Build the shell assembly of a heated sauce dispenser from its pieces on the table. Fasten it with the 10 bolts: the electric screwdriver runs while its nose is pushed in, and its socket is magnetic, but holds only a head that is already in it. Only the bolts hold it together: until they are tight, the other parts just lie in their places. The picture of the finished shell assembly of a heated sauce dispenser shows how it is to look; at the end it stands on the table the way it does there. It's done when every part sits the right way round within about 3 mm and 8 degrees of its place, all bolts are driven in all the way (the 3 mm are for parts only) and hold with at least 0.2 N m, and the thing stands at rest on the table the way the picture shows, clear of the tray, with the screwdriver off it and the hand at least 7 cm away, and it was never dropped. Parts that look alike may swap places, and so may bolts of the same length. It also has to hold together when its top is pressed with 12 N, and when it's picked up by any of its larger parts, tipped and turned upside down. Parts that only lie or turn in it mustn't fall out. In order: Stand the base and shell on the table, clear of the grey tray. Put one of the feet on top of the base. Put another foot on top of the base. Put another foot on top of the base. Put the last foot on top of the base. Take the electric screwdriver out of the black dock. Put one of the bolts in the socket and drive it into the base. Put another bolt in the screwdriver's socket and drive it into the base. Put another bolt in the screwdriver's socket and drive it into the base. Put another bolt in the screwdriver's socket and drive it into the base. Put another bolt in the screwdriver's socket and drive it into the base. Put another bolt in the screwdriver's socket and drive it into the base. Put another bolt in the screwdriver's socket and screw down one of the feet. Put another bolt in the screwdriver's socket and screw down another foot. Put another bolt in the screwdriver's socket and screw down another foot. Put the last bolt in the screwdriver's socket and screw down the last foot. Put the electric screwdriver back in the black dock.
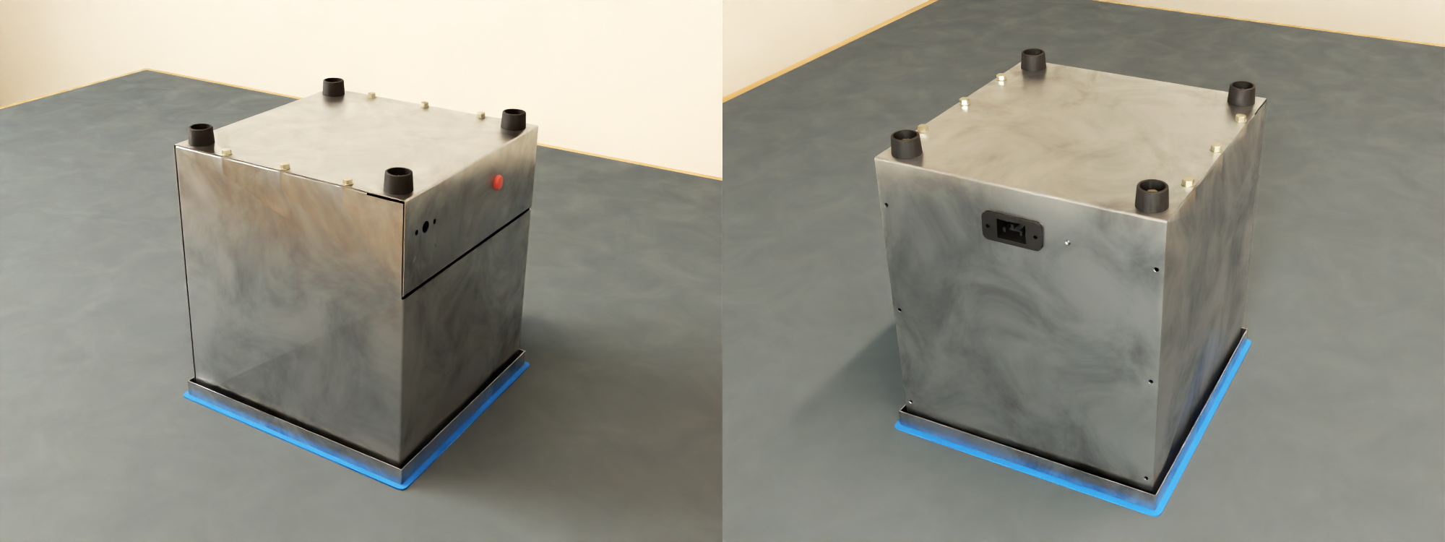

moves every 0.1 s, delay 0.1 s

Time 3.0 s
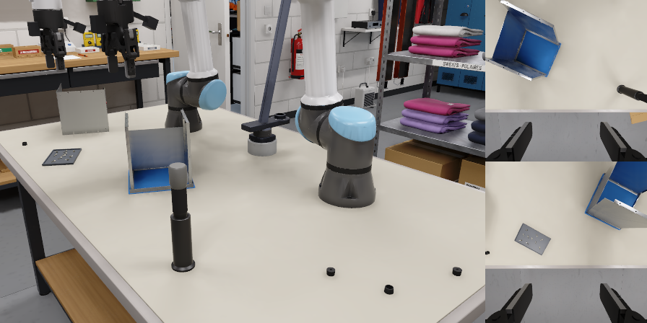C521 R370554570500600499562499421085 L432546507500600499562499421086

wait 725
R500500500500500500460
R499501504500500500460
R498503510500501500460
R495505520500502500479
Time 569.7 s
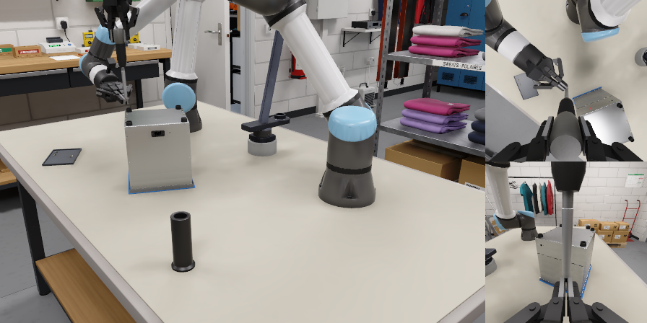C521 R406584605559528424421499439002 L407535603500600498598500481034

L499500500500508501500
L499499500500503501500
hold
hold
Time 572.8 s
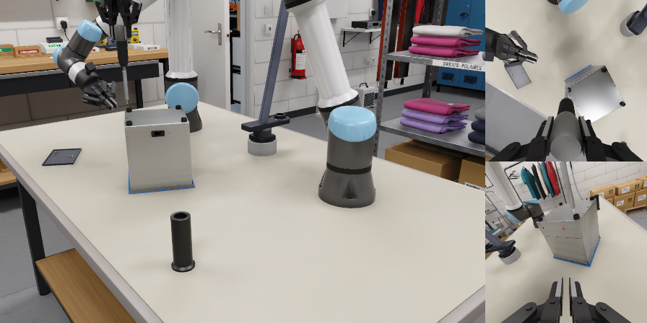C521 R394590610570548447430533436008 L416531574499600499595501469034

R478520497532497501500 L500503499
R478520497532499504500 L500503500
R478520497531501508500 L500502500
R478520497530502511500
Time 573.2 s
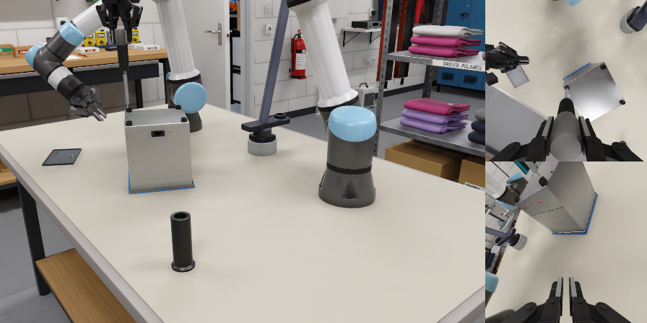C521 R384599609572566478433559455008 L417533572499600498595501469034

R478519497529503513500 L500501501
R478520497528505515500 L500501500
R478519497525507518500
R478519497523508520500
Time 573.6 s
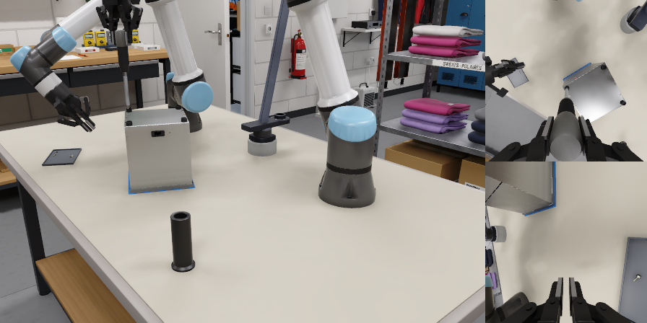C521 R374608607559580508421559487008 L417534572499600498595501469034

R478518497522509522500
R479518497520509524500 L500500500
R481516497517508523500
R483514498514507520500
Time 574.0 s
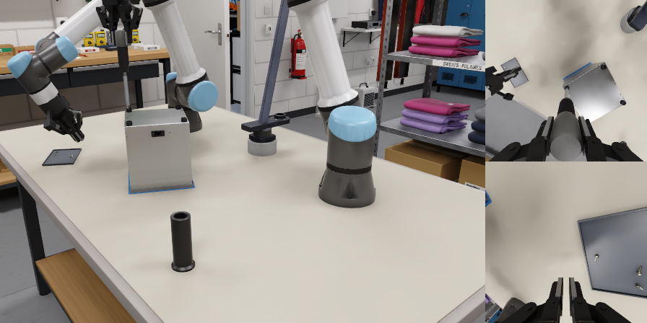C521 R364616606535589530406532515008 L417534572499600498595501469034

R487511499511506516500
R492507499507504511500
R496503500504502506500
hold
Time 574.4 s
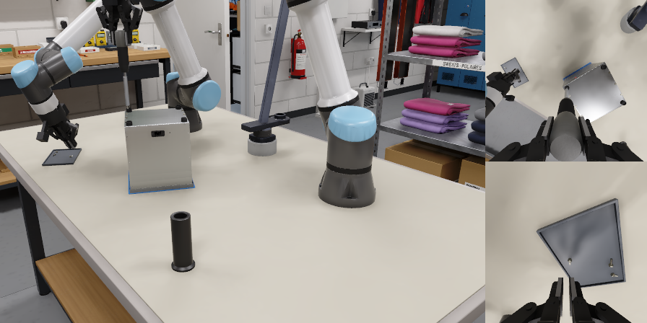C521 R358621605518589542404506527008 L417534572499600498595501469034

R500500500500499501500
hold
hold
hold
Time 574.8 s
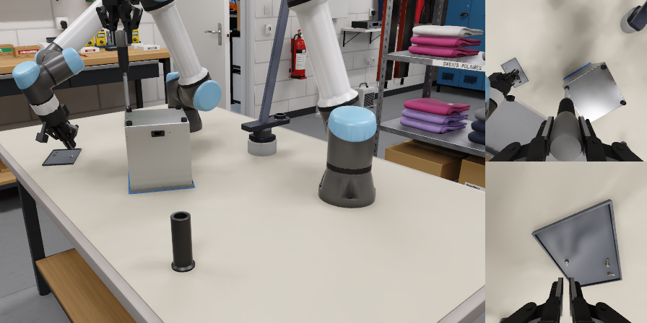C521 R358621605515589543404503527008 L417534572499600498595501469034

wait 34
R500502500 L500499501
R500507500500499500500 L501500501
R500512500 L501500501
R500512500500499500500 L501500501
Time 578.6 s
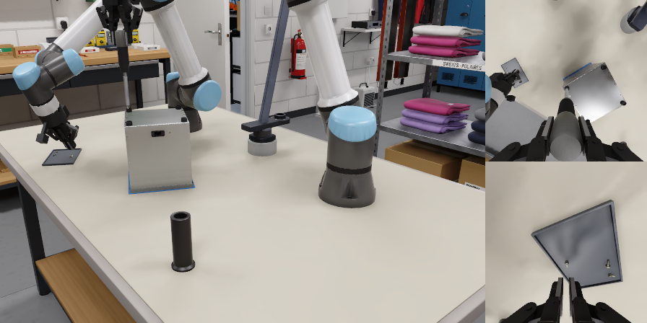C521 R358623605515589543404503527008 L417534572499600498595501469034

R500509500 L500500501
R500505500 L500500500
R500503500
R500502500 L500500500
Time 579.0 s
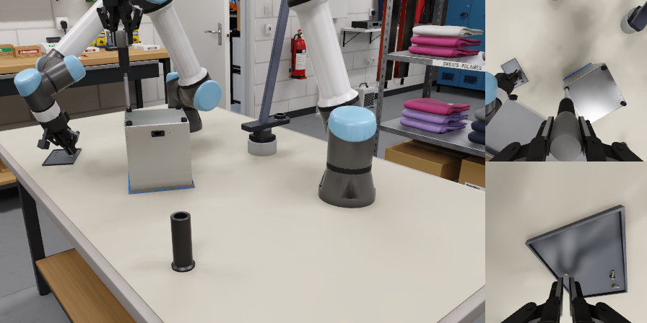C521 R358627605515589544403503526008 L417534573499600498595501469034

R500502500
R500502500
R500502500
R500502500 L500500500
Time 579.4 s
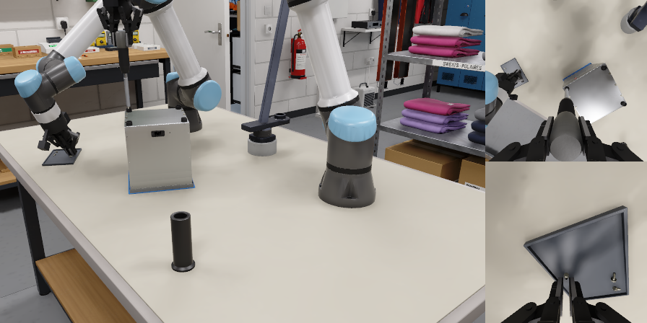C521 R358628605515589544403503526008 L417535573499600498595501469034

R500503500
L500501500
hold
R500503500500500500503
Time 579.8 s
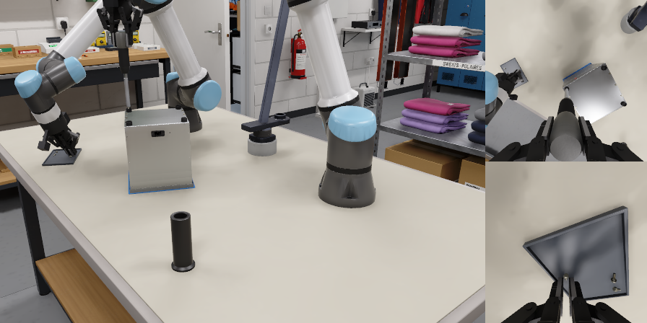C521 R358628605515589544403503526008 L417535573499600498595501469034

R500503500500500500503
R500503500500500500503
R500502500500500499495
hold
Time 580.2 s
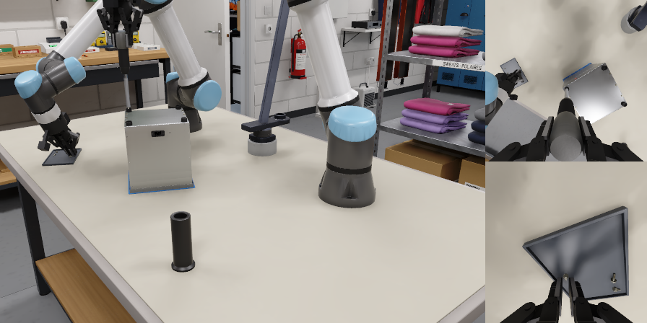C521 R358628605514589544403503526010 L417535573499600498595501469034

hold
hold
hold
hold
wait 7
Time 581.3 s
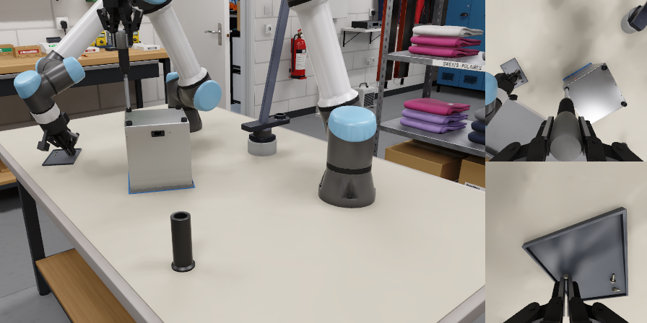C521 R358628605515589544403503526002 L417535573499600498595501469034

hold
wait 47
R501500501 L501500500
R501498501 L501501499
R498496501 L501501499
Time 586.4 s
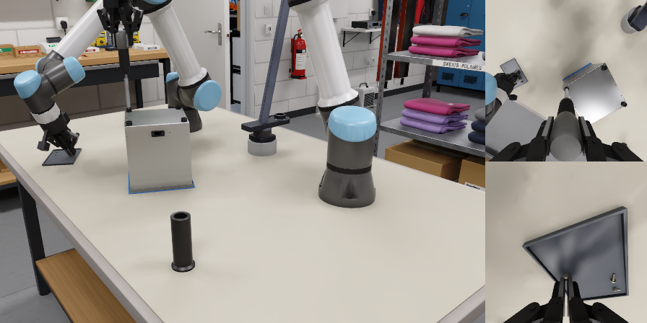C521 R358627605515589544403504526002 L417536573499600498595501469034

R494496500 L500501500
R494499500 L500500500
R497502500
R499503500
